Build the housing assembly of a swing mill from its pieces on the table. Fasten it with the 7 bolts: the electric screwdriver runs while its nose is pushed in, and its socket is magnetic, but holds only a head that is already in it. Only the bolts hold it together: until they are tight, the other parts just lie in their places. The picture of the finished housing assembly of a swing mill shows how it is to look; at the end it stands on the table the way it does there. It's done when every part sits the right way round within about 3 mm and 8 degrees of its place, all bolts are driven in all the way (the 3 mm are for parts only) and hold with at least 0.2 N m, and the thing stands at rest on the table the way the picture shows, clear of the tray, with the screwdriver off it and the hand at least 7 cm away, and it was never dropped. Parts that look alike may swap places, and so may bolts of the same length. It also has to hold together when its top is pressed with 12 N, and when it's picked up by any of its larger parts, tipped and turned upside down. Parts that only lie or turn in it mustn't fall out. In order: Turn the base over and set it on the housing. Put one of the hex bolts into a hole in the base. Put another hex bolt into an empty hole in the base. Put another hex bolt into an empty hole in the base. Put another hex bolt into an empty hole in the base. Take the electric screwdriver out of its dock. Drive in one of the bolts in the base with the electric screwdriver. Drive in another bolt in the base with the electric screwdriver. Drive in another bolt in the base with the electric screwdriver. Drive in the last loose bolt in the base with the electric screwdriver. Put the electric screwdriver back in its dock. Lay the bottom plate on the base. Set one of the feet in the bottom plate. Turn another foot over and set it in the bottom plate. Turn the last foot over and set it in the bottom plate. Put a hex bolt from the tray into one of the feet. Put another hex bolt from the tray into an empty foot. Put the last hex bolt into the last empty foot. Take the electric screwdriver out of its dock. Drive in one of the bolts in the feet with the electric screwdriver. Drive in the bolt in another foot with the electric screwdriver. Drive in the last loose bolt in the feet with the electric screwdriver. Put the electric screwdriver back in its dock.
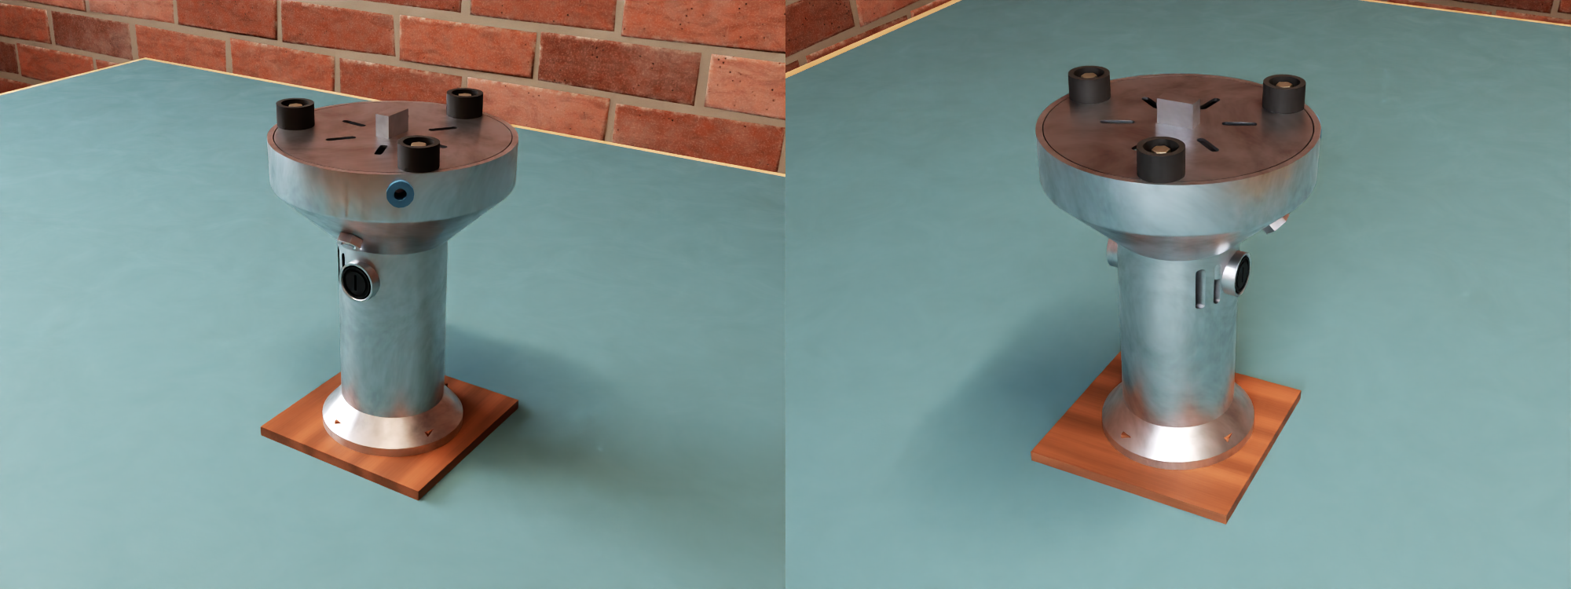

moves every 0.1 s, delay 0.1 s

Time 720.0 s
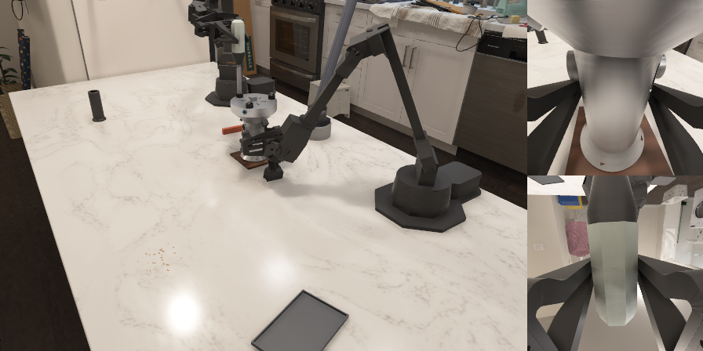C530 R490554530563520425576502565034 L495617529463510592593497537061

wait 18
R499511500
R501497502500500501500
R502479505496500500500
R503469507494500500500
R503463509493500500500
R503463509
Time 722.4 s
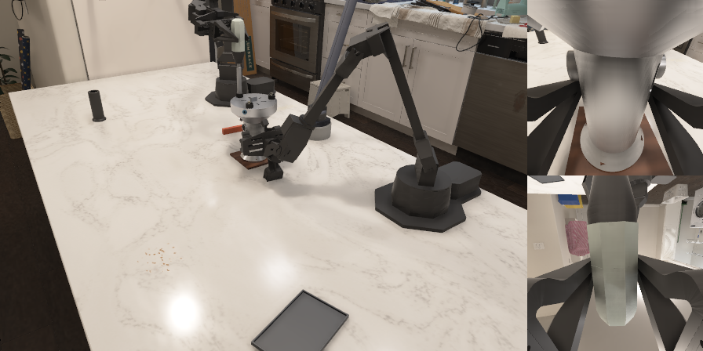C530 R490552530563519425576503564034 L495617529463510592593497537061

R501461509
R501461509
R501463509
R502461509
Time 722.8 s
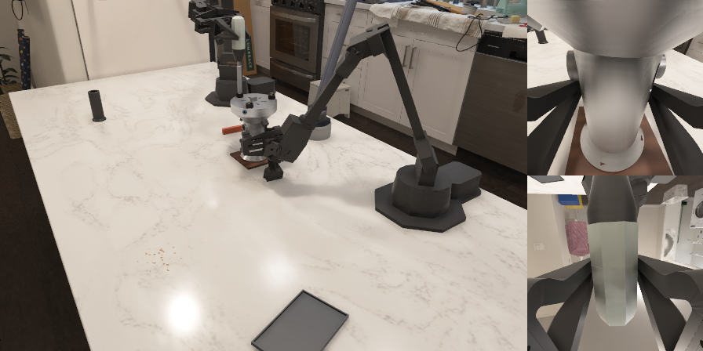C530 R490551530563520425576502564034 L495617529463510592593497537061

R504457510
R510453508493500499500
R518451507492499499500
R528458501493499498500
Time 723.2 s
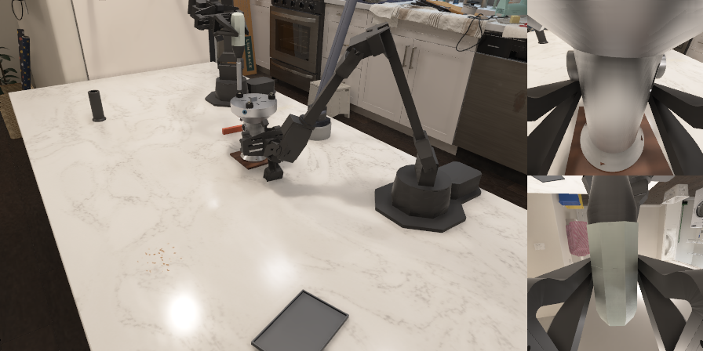C530 R490548530563520425577502564034 L495617529463510592593497537061

R535469495494499498500
R540478492496500498500
R542485491496500498500
R540489492
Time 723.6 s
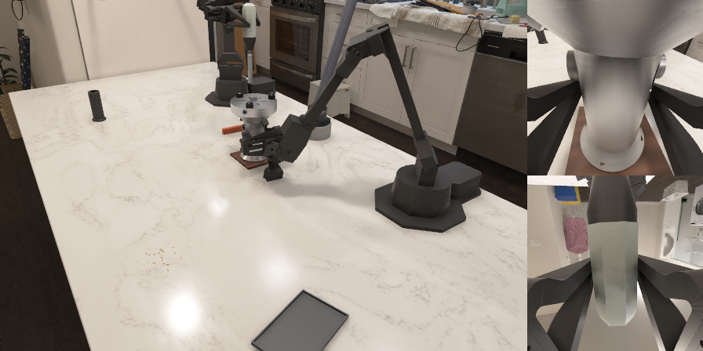C530 R499543528563517425576503565034 L495617529463510592593497537061

R538490494496499497500
R530493497
R520495500498500498500
R511495501
